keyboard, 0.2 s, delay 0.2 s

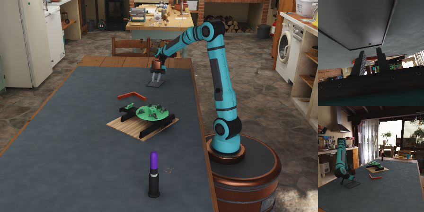R -16 810 2126, -19 66 -73, 97 1 -24, 26. Base. Camera 846, 0 43 90, 100 -1 0

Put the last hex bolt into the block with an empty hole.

> a1 f6 s2 q1 x9
